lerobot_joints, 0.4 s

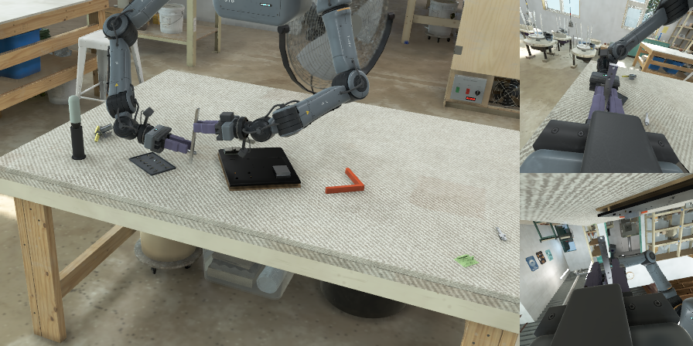R joints 46 32 -93 64 -16 57 -149, 433 -36 882, -13 98 -13, -99 -13 1, 22. L joints 11 27 -31 88 -54 20 13, 428 8 958, 13 -98 -13, -99 -14 1, 11. Torso joints 529. Base. Camera 1907 848 1663, -82 -35 -45, -42 91 6
{"right_j1.pos": 45.6, "right_j2.pos": 32.4, "right_j3.pos": -92.6, "right_j4.pos": 64.0, "right_j5.pos": -15.6, "right_j6.pos": 57.2, "right_j7.pos": -149.1, "right_grip.pos": 23, "left_j1.pos": 11.5, "left_j2.pos": 27.5, "left_j3.pos": -30.9, "left_j4.pos": 87.8, "left_j5.pos": -53.6, "left_j6.pos": 19.8, "left_j7.pos": 12.8, "left_grip.pos": 12, "t1.pos": 529.4, "forward.pos": 0.0, "left.pos": 0.0, "turn_left.pos": 0.0}

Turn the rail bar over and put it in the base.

{"right_j1.pos": 45.3, "right_j2.pos": 31.4, "right_j3.pos": -92.4, "right_j4.pos": 64.2, "right_j5.pos": -15.3, "right_j6.pos": 56.0, "right_j7.pos": -148.9, "right_grip.pos": 22, "left_j1.pos": 11.5, "left_j2.pos": 27.5, "left_j3.pos": -30.9, "left_j4.pos": 87.7, "left_j5.pos": -53.6, "left_j6.pos": 19.9, "left_j7.pos": 12.7, "left_grip.pos": 0, "t1.pos": 529.5, "forward.pos": 0.0, "left.pos": 0.0, "turn_left.pos": 0.0}
